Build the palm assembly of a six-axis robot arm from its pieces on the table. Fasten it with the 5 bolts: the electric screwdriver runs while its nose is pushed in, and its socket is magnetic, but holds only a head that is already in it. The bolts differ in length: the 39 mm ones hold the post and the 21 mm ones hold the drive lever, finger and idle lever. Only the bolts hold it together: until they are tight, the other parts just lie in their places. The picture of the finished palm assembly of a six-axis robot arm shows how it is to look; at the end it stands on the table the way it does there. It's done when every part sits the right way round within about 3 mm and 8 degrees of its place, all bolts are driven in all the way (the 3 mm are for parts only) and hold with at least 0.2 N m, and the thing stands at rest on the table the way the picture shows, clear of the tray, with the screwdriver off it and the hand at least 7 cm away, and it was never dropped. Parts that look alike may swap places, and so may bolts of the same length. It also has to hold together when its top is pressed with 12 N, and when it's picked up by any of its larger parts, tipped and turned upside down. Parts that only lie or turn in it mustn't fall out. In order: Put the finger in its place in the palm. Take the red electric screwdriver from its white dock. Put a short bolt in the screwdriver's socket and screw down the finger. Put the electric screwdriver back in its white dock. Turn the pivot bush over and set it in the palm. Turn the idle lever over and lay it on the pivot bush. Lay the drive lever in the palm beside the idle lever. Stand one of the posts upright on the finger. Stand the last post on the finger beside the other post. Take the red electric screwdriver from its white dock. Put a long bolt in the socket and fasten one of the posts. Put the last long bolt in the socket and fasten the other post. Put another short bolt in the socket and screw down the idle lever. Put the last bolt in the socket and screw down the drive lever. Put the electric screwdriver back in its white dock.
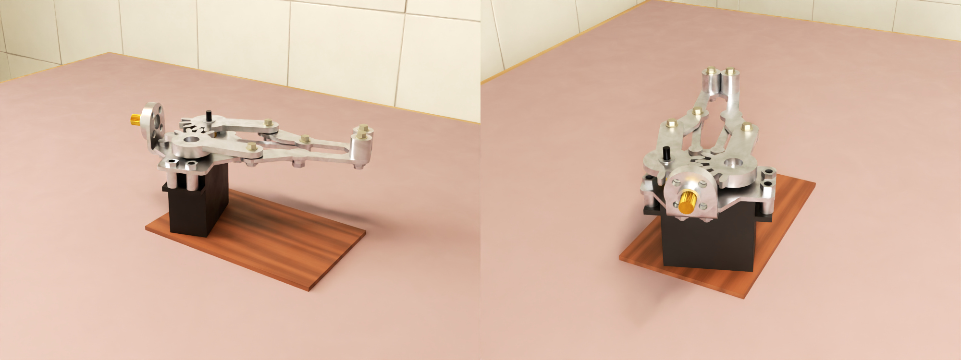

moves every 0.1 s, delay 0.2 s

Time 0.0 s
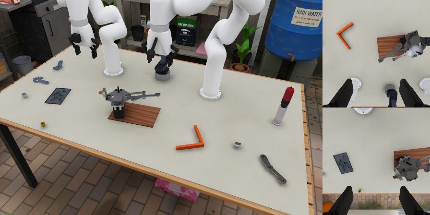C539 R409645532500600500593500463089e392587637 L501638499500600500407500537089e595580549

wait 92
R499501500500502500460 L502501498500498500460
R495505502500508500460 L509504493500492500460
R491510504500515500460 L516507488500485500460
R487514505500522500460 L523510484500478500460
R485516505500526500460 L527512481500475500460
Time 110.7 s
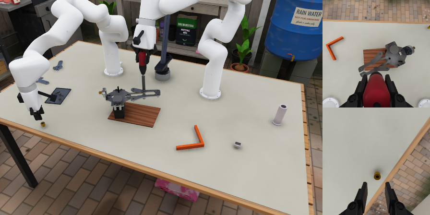C539 R353700482501600500515500401037e415601559 L481642516486592465406499534037e593581569

L526504511
L525505510
L520508507
L512510505
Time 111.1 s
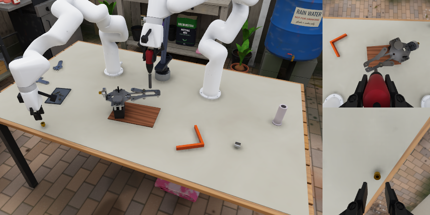C539 R352700482501600500515500401037e415601559 L491644521486592465406499535037e603585574

L505512502
L502510501
L501507499
L500502497
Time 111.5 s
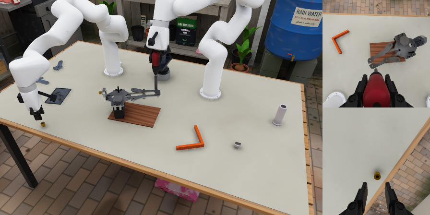C539 R353700482501600500515500401037e415601559 L495649522486593465406499534037e606587575

L501499496
L501497497
L501496498
L500497498
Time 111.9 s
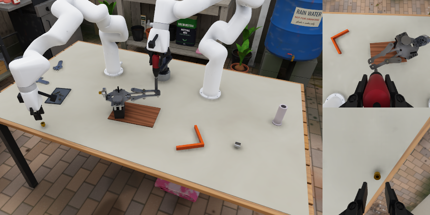C539 R352700482501600500515500401037e415601559 L496650521486593465406499534037e606587574

L500498498
L500498499
L500497500
L500497501
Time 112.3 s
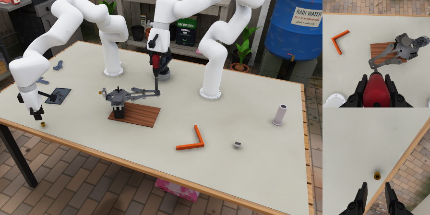C539 R352700482501600500515500401037e415601559 L496649520486593465406499534037e606587574

L499495502
L499492502
L497487502
L496484501
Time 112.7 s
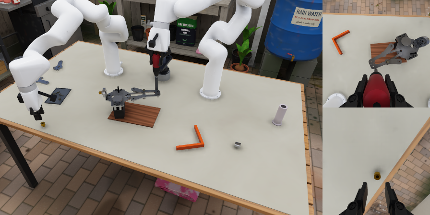C539 R352700482501600500515500401037e415601559 L496648521486593465406499534037e606587574

L493485499
L488489496
L482494493
L476497492
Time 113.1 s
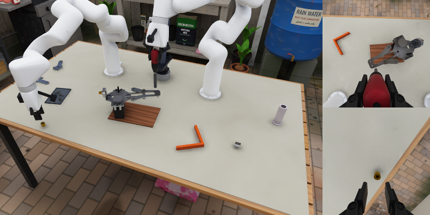C539 R352700482501600500515500401037e415601559 L493642521486593465406499534037e603585573

L475499492
L476500493
L482499495
L490499498
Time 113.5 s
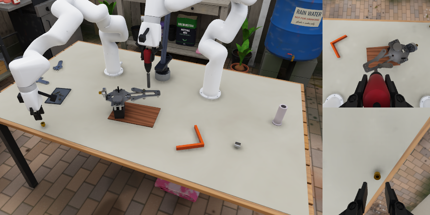C539 R353700482501600500515500401037e415601559 L483641517486593465406499534037e593581568

L496499499
hold
hold
hold
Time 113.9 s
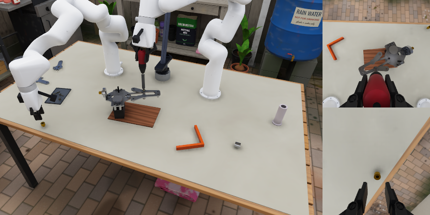C539 R352700482501600500515500401037e415601559 L479641516486593465406499534037e590580567

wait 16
L500500500
L501501499
L501503500
L500503500
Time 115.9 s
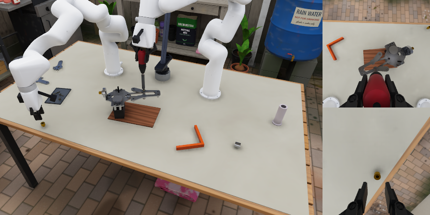C539 R352700482501600500515500401037e415601559 L479642516486593465406499534037e591580567

L499502501
hold
hold
L500500501
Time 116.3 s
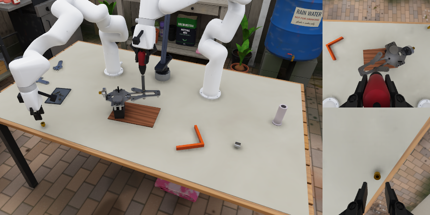C539 R353700482501600500515500401037e415601559 L479643516486593465406499534037e590580567

L501500502
hold
L502500500
hold
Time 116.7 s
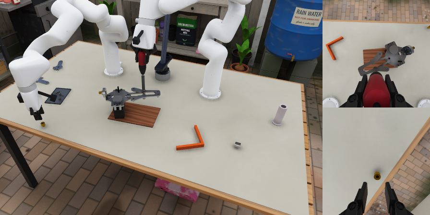C539 R352700482501600500515500401037e415601559 L479643517486592465406499534037e591580567

hold
L499500499
hold
hold
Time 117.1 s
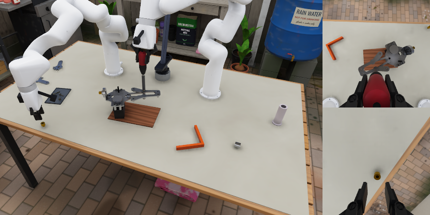C539 R352700482501600500515500401037e415601559 L480643516486593465406499534037e591580567

L500500501
hold
hold
hold
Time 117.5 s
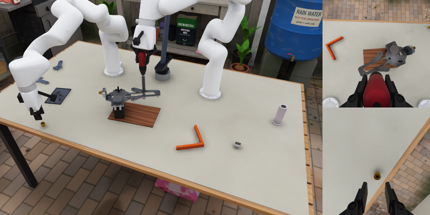C539 R352700482501600500515500401037e415601559 L480644516486593465406499534037e591580567

hold
hold
hold
hold
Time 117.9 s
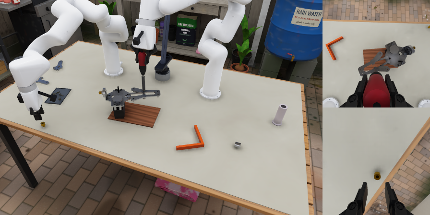C539 R352700482501600500515500401037e415601559 L480644516486593465406499534037e591580567

hold
hold
hold
hold
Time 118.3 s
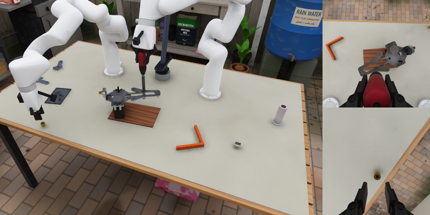C539 R352700482501600500515500401037e415601559 L480644516486593465406499534037e591580567

hold
hold
hold
hold
hold
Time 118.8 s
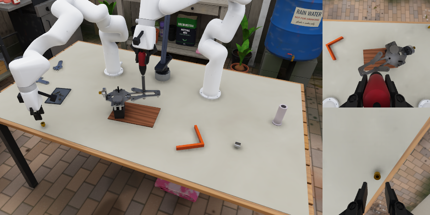C539 R352700482501600500515500401037e415601559 L480644516486593465406499534037e591580567

hold
hold
hold
hold
hold
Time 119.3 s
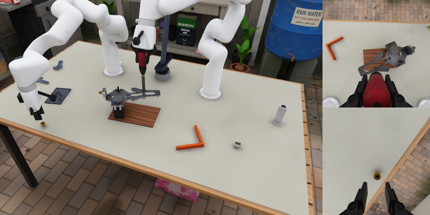C539 R352700482501600500515500401037e415601559 L480644516486593465406499534037e591580567

L500500501
L500502501
L500505501
L500505500
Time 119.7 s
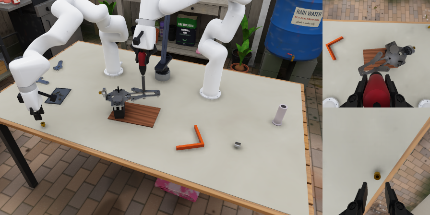C539 R352700482501600500515500401037e415601559 L480644516486592465406499534037e591580567

L500507500
L500507500
L501507500
hold
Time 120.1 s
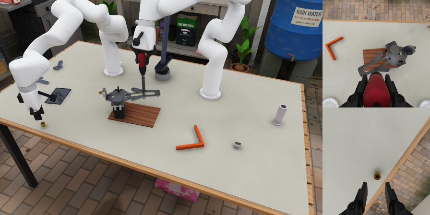C539 R352700482501600500515500401037e415601559 L479645516486592464406499534037e590580567

hold
L500506500
L500507500
hold
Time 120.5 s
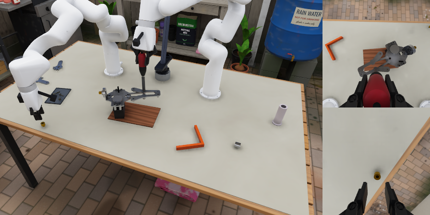C539 R352700482501600500515500401037e415601559 L479645516486592464406499534037e590580567

hold
L501507500
hold
hold
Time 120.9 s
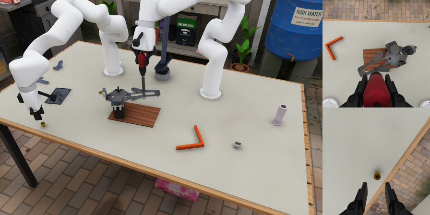C539 R352700482501600500515500401037e415601559 L479646516487592464406500534037e590580567

hold
L501507500
hold
hold
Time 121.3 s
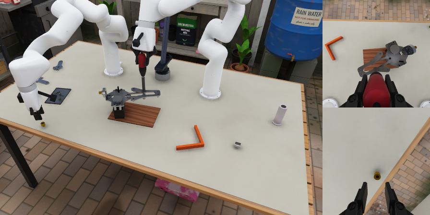C539 R352700482501600500515500401037e415601559 L479646516486592464406500534037e590580567

hold
L501507500
hold
hold
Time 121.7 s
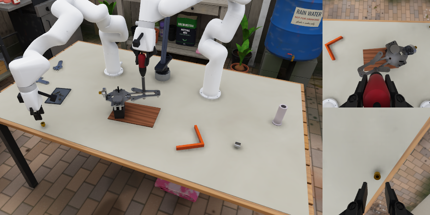C539 R352700482501600500515500401037e415601559 L479646516487593464406499533037e590580567

hold
hold
hold
Le502499492
hold
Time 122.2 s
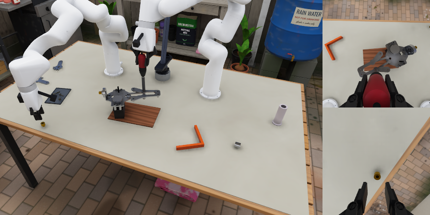C539 R352700482501600500515500401037e415601559 L479646516486592464406499534037e590580567

hold
L500506501
L500504501
L500500501
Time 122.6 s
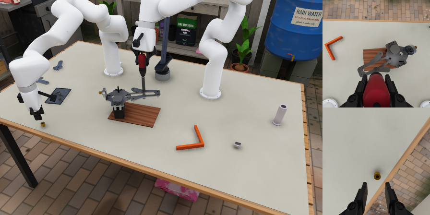C539 R352700482501600500515500401037e415601559 L479646516486592464406500534037e590579565

L501497500
L500494500
L499489500
L499481500
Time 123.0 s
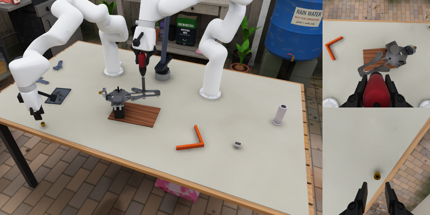C539 R352700482501600500515500401037e415601559 L480645516486592465406499534037e591579565

L499477500500500500500
L500481500
L500487500
L500494499
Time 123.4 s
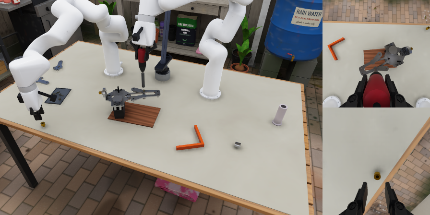C539 R352700482501600500515500401037e415601559 L479637516486592465406499534037e591580565

L500497499
hold
hold
hold
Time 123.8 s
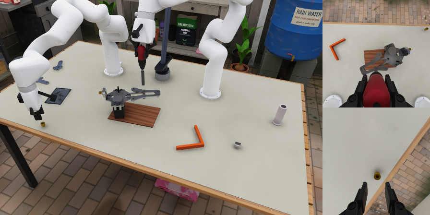C539 R352700482501600500515500401037e415601559 L479636516486593465406499534037e591579565

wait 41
L504499500500499500500
L514499498501495500500
L526499495502491501500
L539500492504487501500
L546500491505484501500
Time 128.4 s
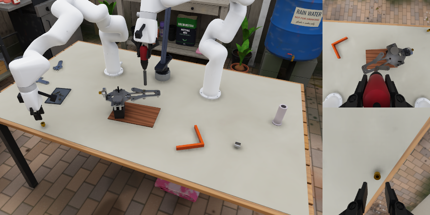C539 R353700482501600500515500401037e415601559 L485636515488593465404498527037e595581567

L550501491505482500500
L551502492505483500500
L553500494505482501500
L552499496504483501500
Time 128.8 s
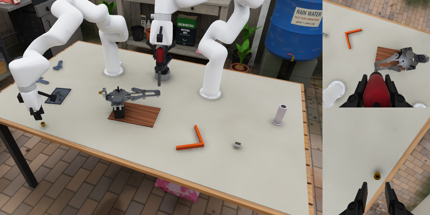C539 R352700482501600500515500401037e415601559 L507637511495595470400496502037e607587575

L553500495504482500500
L552501493504482499500
L551501491503482498500e505517523
L551501490502482498500
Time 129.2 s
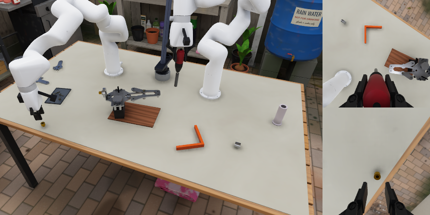C539 R352700482501600500515500401037e415601559 L530637509501597475403495476037e615596584

L551501490503482499500
L550500491503482499500
L550503492502482498500
L551505493502482498500
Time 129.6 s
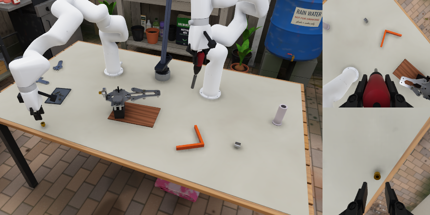C539 R352700482501600500515500401037e415601559 L552638505508598480413497450037e616603593

L552503492501482498500
L552501492501482498500
L550500492500482497500e484501514
L551501492500482497500
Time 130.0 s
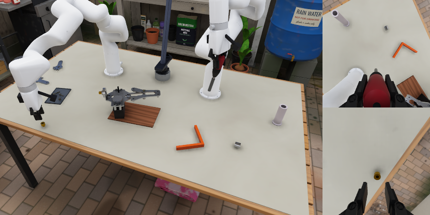C539 R352700482501600500515500401037e415601559 L574640502515598486429500429037e613607600

L551500491500482497500
L553501491500482497500
L552501491500482497500
L551501491500482496500
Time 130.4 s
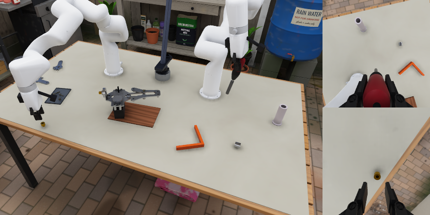C539 R353700482501600500515500401037e415601559 L596641498521597491451503413037e606606604

L550501493499483496500
L550500493498483495500
L551500492498482495500
L549500491498483495500
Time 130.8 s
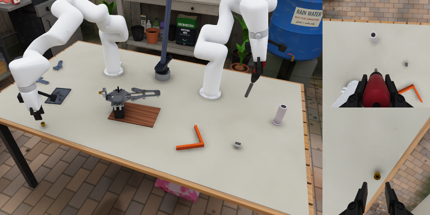C539 R352700482501600500515500401037e415601559 L619642495528596497476504403037e600600602

L551499491497482495500
L551498491497483495500
L548499492498484495500
L541499494499486495500
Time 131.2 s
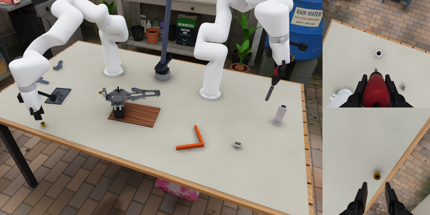C539 R352700482501600500515500401037e415601559 L640642492534594502503501400037e596592594

L527498495499491496500
L514498496499496498500
hold
L501498498
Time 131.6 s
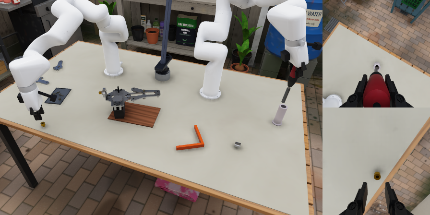C539 R353700482501600500515500401037e415601559 L653642490537593506518499402037e594587587

L500498499
hold
hold
hold
hold
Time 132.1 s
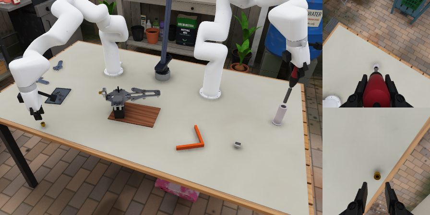C539 R352700482501600500515500401037e415601559 L653642490537593506517499402037e594587586

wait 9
L500502499
L500506499
L500513500
L501519500
L502525500
L502529500
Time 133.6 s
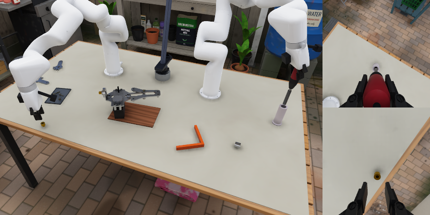C539 R352700482501600500515500401037e415601559 L653647489537593506517499402037e594587586

L500533500
L498533500e503500499
L497530501
L498527501
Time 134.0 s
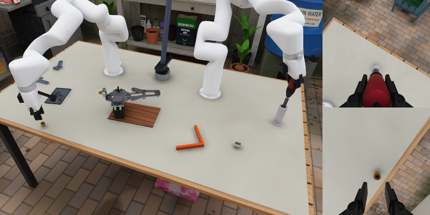C539 R352700482501600500515500401037e415601559 L654660489537593506518500402037e595587584

L500520500
L501516501
L501508500
L500503499
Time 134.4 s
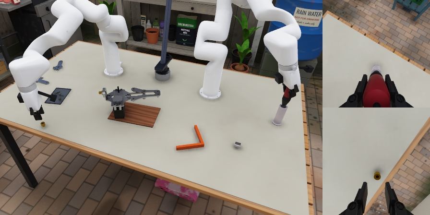C539 R353700482501600500515500401037e415601559 L654671489537593506518499402037e595585582

L500500498
hold
hold
hold
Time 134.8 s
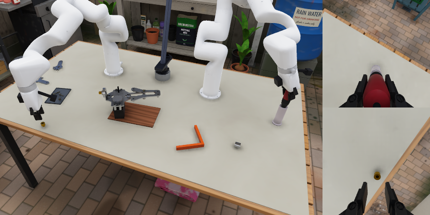C539 R352700482501600500515500401037e415601559 L654673489537593506517499402037e595585581

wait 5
L499500500
L499501500
L499502500
L500502500
L499502500
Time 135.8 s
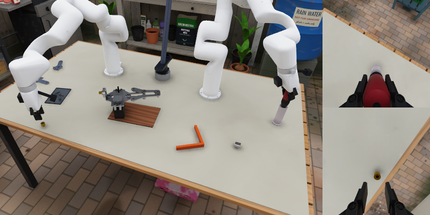C539 R352700482501600500515500401037e415601559 L654674489538593506517499402037e595585581

L499502499
hold
L500499500
L499499500
